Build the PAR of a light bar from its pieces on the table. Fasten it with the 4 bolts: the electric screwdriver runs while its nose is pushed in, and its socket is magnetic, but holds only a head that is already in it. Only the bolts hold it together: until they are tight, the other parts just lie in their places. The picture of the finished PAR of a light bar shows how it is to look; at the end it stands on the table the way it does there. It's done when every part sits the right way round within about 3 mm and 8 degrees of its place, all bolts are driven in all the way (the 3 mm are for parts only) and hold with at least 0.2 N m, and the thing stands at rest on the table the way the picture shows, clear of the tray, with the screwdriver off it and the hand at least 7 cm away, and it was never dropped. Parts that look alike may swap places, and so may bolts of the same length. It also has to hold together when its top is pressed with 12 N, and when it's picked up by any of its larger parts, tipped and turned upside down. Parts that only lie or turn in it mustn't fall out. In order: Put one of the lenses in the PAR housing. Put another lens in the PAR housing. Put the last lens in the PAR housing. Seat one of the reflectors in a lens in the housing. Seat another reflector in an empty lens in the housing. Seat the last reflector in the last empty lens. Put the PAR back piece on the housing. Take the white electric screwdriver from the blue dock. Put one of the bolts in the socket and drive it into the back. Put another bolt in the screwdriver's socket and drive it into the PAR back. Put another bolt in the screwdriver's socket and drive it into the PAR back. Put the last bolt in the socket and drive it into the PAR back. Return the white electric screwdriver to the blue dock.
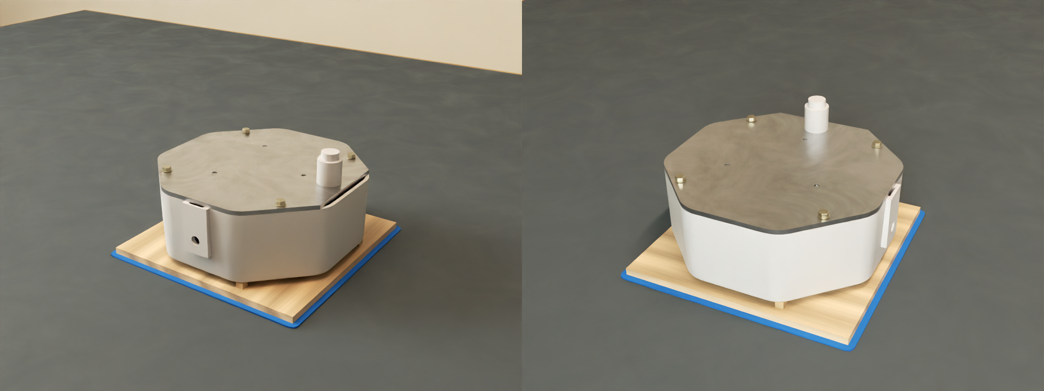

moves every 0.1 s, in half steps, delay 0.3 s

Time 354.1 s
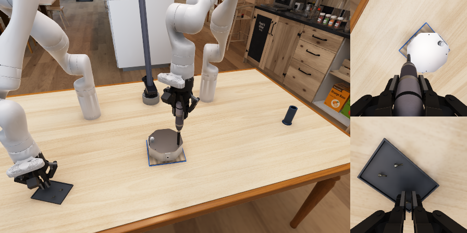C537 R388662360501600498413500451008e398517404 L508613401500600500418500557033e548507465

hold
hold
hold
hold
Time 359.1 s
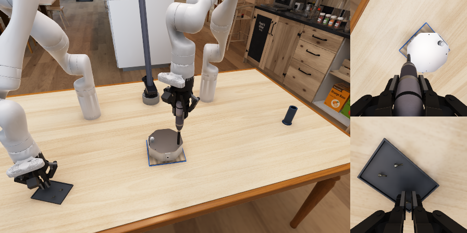C537 R388662360501600498413500451008e398517404 L508612400500600499418500557033e548507466

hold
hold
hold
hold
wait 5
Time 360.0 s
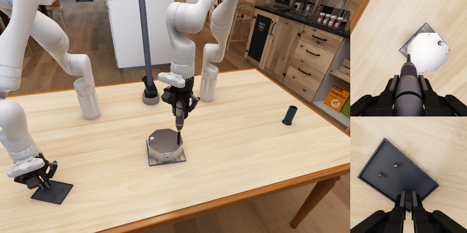C537 R388662360501600498413500451008e398517404 L508612400500600499418500557033e548507465

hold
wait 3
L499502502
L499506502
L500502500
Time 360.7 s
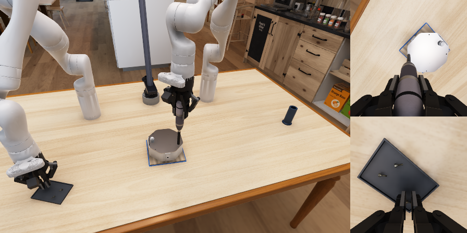C537 R388662360501600498413500451008e398517404 L508612400500600499418500557033e548507465

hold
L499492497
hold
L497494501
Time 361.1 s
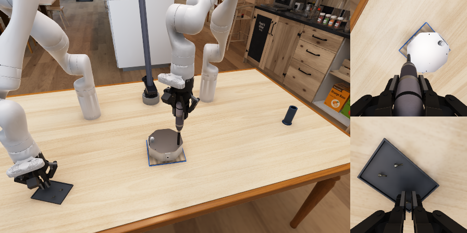C537 R388662360501600498413500451008e398517404 L508613401500600499418500557033e548507465

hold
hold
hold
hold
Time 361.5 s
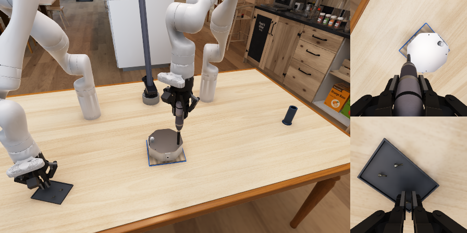C537 R388662360501600498413500451008e398517404 L508612401500600499418500557033e548507465

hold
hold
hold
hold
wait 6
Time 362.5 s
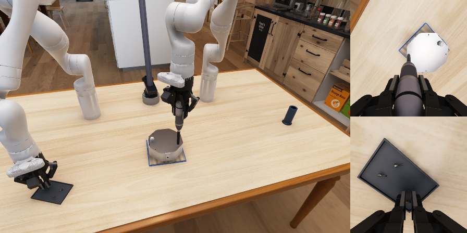C537 R388662360501600498413500451008e398517404 L508612401500600499418500557033e548507466

hold
L500500500
L500504500
hold
L501500498
L501494498
L500492500
L500494500
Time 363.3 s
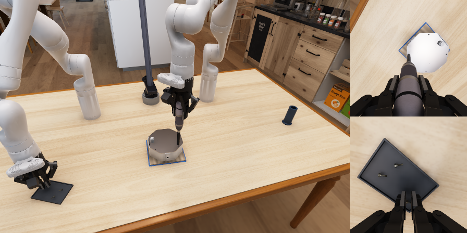C537 R388662360501600498413500451008e398517404 L508613401500600500418500557033e548507465

hold
hold
hold
hold
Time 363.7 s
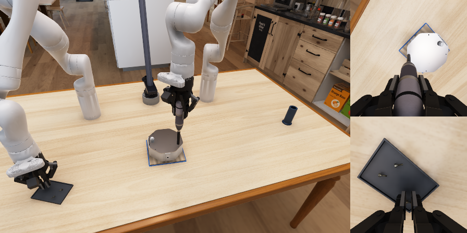C537 R388662360501600498413500451008e398517404 L508612400500600499418500557033e548507465

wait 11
L500500500
L499504502
L501504503
L501500503
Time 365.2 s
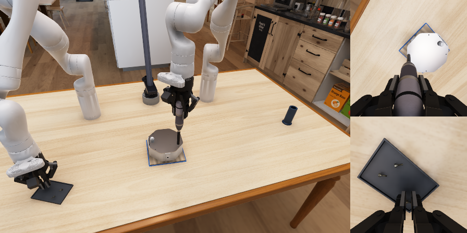C537 R388662360501600498413500451008e398517404 L508612400500600499418500557033e548507465

L500494500
L500492500
L500494500
hold
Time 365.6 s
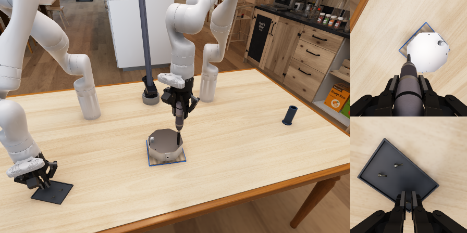C537 R388662360501600498413500451008e398517404 L508613401500600499418500557033e548507465

hold
hold
hold
hold
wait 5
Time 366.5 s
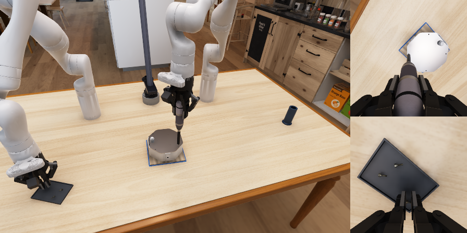C537 R388662360501600498413500451008e398517404 L508612401500600499418500557033e548507466

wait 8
L500500500
L501504498
L501502498
L501498498
L501492498
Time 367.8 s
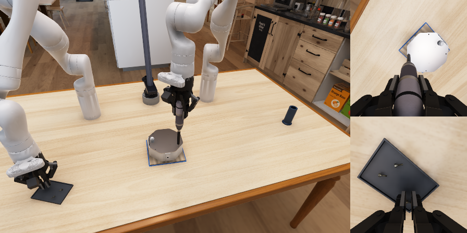C537 R388662360501600498413500451008e398517404 L508612401500600499418500557033e548507466

L500492500
hold
hold
hold
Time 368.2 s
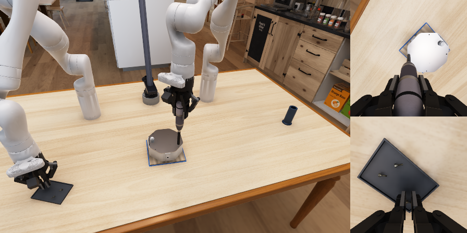C537 R388662360501600498413500451008e398517404 L508612400500600499418500557033e548507465

hold
hold
hold
hold
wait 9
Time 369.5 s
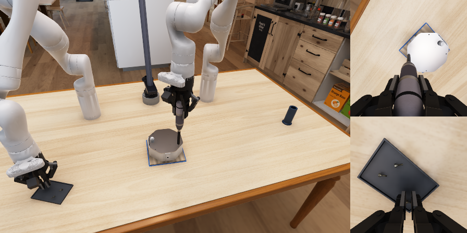C537 R388662360501600498413500451008e398517404 L508612401500600499418500557033e548507466

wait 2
L500502500
L500506500
hold
L500500500
L498494499
L498492499
hold
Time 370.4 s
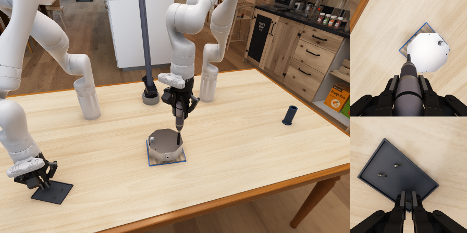C537 R388662360501600498413500451008e398517404 L508613401500600500418500557033e548507465

hold
hold
L502498501
hold
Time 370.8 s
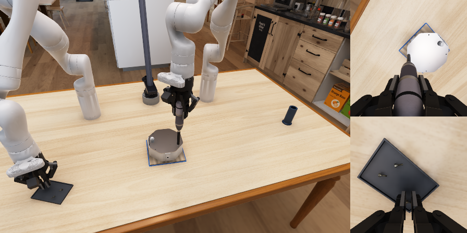C537 R388662360501600498413500451008e398517404 L508612400500600499418500557033e548507465

hold
hold
hold
hold
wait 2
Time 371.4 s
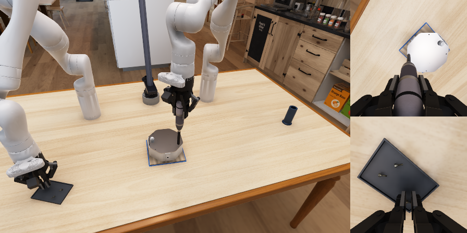C537 R388662360501600498413500451008e398517404 L508612401500600499418500557033e548507466

hold
hold
hold
hold
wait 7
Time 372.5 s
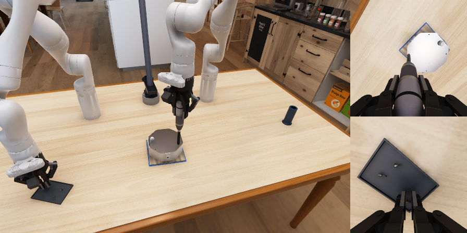C537 R388662360501600498413500451008e398517404 L508612401500600499418500557033e548507466

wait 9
L498500499
L498504499
L501506498
L503504499
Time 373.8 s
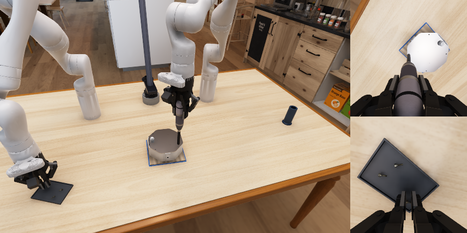C537 R388662360501600498413500451008e398517404 L508612401500600499418500557033e548507466

L501502498
L500502500
hold
hold
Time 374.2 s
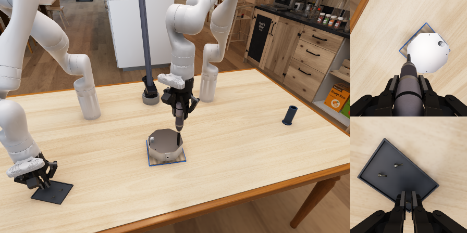C537 R388662360501600498413500451008e398517404 L508613400500600499418500557032e548507465

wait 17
L499498502
L499494502
hold
L498494499
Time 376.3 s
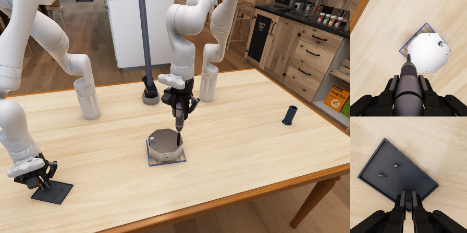C537 R388662360501600498413500451008e398517404 L508613400500600499418500557032e548507465

L498498499
hold
L500502500
L500504500
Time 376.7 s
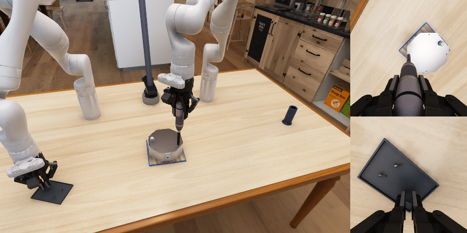C537 R388662360501600498413500451008e398517404 L508613401500600500418500557032e548507465

hold
hold
hold
hold
